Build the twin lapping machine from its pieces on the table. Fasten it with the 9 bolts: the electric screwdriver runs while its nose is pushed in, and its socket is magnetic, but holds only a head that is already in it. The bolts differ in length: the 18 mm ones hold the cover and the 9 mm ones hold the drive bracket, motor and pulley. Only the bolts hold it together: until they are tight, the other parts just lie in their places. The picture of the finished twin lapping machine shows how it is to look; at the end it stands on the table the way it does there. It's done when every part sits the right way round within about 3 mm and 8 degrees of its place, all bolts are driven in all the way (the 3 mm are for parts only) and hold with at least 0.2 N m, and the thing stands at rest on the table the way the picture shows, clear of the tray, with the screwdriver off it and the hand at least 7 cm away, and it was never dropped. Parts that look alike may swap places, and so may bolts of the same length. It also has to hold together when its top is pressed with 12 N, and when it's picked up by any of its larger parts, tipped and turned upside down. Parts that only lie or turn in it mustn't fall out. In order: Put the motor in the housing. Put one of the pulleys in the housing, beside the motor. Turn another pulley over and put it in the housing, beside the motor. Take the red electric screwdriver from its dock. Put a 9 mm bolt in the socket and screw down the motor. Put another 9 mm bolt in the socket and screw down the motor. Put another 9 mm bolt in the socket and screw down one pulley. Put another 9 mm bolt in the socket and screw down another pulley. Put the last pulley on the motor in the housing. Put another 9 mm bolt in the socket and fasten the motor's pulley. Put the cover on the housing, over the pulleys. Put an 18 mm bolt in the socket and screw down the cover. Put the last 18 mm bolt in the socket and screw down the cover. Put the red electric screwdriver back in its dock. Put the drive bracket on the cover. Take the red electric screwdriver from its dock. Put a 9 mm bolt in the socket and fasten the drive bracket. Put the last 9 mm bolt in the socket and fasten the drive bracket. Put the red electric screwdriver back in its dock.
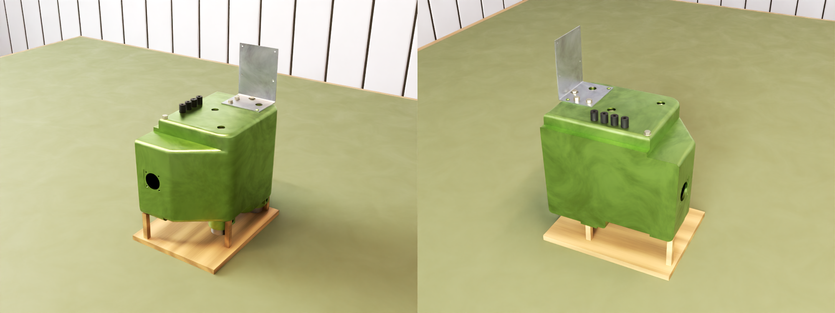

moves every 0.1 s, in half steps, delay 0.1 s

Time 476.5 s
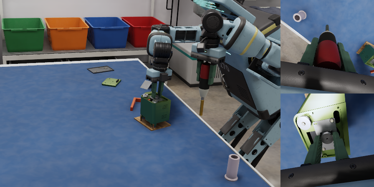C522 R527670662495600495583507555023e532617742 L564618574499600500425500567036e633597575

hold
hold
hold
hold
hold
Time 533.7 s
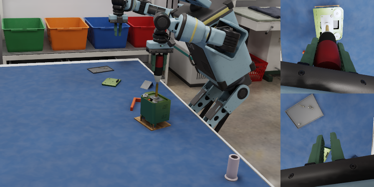C522 R473646850500600501595500530014e508611915 L528638662499600499405499470036e602603671

hold
hold
hold
hold
hold
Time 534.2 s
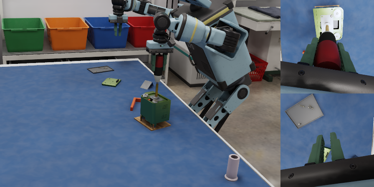C522 R473646850500600501595500530014e508611915 L528638662499600499405499470036e602603671

hold
hold
hold
hold
hold
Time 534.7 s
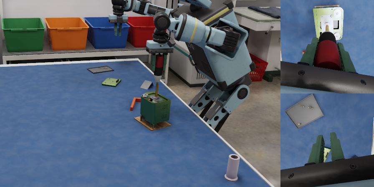C522 R473646850500600501595500530014e508611915 L528638662499600499405499470036e602603671

hold
hold
hold
hold
hold
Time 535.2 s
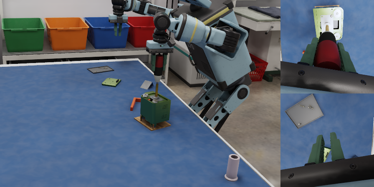C522 R473646850500600501595500530014e508611915 L528638662499600499405499470036e602603671

hold
hold
hold
hold
hold
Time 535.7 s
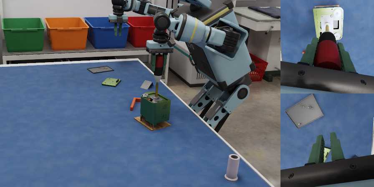C522 R473646850500600501595500530014e508611915 L528638662499600499405499470036e602603671

hold
hold
hold
hold
hold
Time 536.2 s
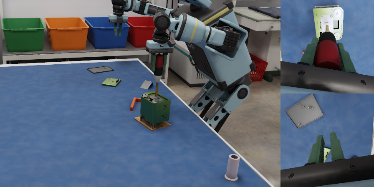C522 R473646850500600501595500530014e508611915 L528638662499600499405499470036e602603671

hold
hold
hold
hold
hold
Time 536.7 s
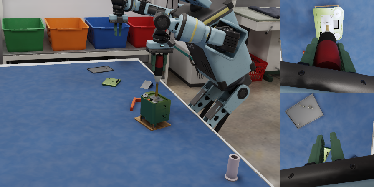C522 R473646850500600501595500530014e508611915 L528638662499600499405499470036e602603671

hold
hold
hold
hold
hold
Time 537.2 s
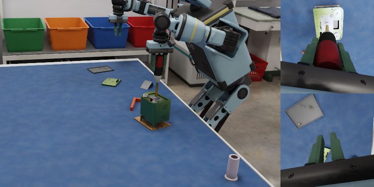C522 R473646850500600501595500530014e508611915 L528638662499600499405499470036e602603671

hold
hold
hold
hold
hold
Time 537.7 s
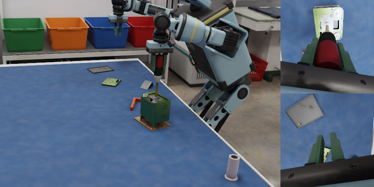C522 R473646850500600501595500530014e508611915 L528638662499600499405499470036e602603671

hold
hold
hold
hold
hold
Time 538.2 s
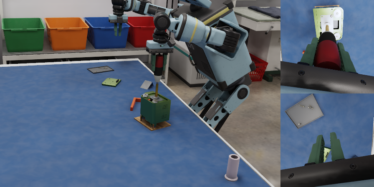C522 R473646850500600501595500530014e508611915 L528638662499600499405499470036e602603671

hold
hold
hold
hold
hold
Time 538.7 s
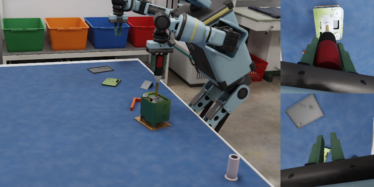C522 R473646850500600501595500530014e508611915 L528638662499600499405499470036e602603671

hold
hold
hold
hold
hold
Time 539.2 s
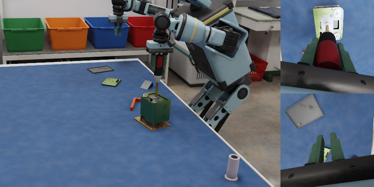C522 R473646850500600501595500530014e508611915 L528638662499600499405499470036e602603671

hold
hold
hold
hold
hold
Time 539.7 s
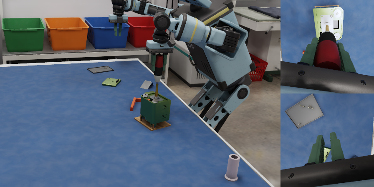C522 R473646850500600501595500530014e508611915 L528638662499600499405499470036e602603671

hold
hold
hold
hold
hold
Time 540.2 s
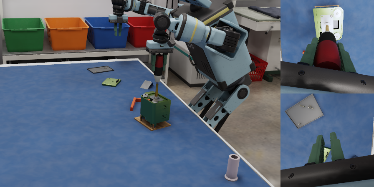C522 R473646850500600501595500530014e508611915 L528638662499600499405499470036e602603671

hold
hold
hold
hold
hold
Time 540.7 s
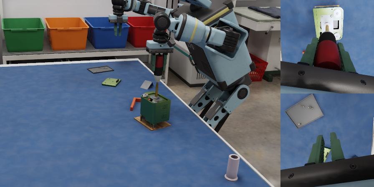C522 R473646850500600501595500530014e508611915 L528638662499600499405499470036e602603671

hold
hold
R499500498500500500504
R498504494500502500500 L500504500
R499512486502504499511 L500490500500500500500
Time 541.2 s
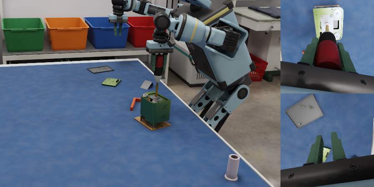C522 R473646849500600501595500530018e508611915 L528638662499600499405499470036e602603671

R499524471502508499500 L501478502
R497536455500514500514 L503468500
R496548436498518501500 L508452504
R494556420500520500515 L515444507
R492562414500522500500 L520442508
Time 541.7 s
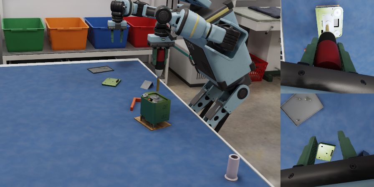C522 R472656837500600501598500518049e504614908 L529630663499600499405499470036e601601672

R492566414500524500516 L523446508
R495564417498524501500 L521456509502500499500
R495560417500524503516 L515470507
R494562416500524503500e485520422 L507484503
R494564413498522501513 L503494500
